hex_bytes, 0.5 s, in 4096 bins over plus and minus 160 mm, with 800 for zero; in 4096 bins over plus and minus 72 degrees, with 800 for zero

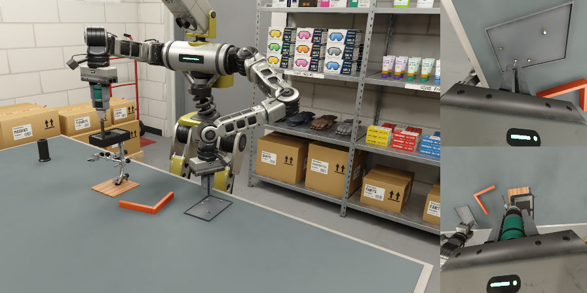R -374 276 1180, -1 100 -1, -88 -1 47, 34. L -32 560 1149, 0 100 0, -85 0 -52, 7. Base. Camera 595, 1 33 94, 100 -2 0

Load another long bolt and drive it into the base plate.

7FC7FE80F800800800FFF800800800800800800EBC800800800
